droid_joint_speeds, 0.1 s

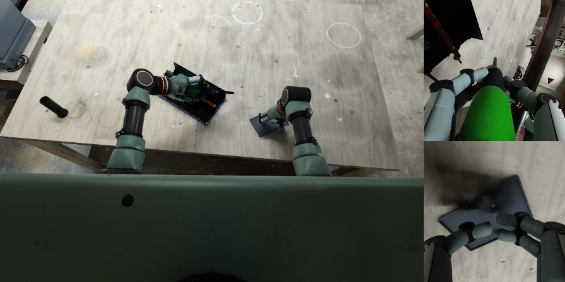R joints 11 3 73 7 -77 -92, 503 -244 40, 12 8 -99, -2 100 8, 5, tips 0 -11 129, 12 10 131, -12 10 131. L joints 13 -3 78 52 -72 110, 561 34 187, 31 -78 -55, 30 -47 83, 20, tips 0 19 144, 12 -17 146, -12 -20 146. Torso joints 855. Base. Camera 110 -3 830, 36 1 -93, 1 -100 0

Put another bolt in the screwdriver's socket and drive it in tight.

[0.00, 0.03, -0.01, 0.05, 0.01, -0.01, 0.96, 0.000, 0.000, 0.000, 0.000, 0.000, 0.000, 0.000, 0.000, 0.000, 0.00, -0.03, 0.01, -0.05, 0.00, 0.01, 0.96, 0.000, 0.000, 0.000, 0.000, 0.000, 0.000, 0.000, 0.000, 0.000, 0.000, 0.000, 0.000, 0.00]
